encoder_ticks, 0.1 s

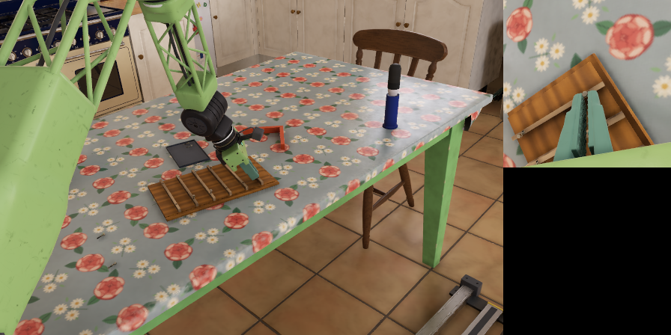R joints 11 49 110 -81 23 146, 857 -248 19, 20 -43 -88, -97 -21 -12, 6. Torso joints 609. Base. Camera -150 -360 633, 86 10 -50, 8 -99 -7
2172,2607,3297,1126,2304,3704,6,609,0,0,2048

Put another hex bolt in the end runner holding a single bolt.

2172,2609,3297,1127,2304,3702,0,609,0,0,2048
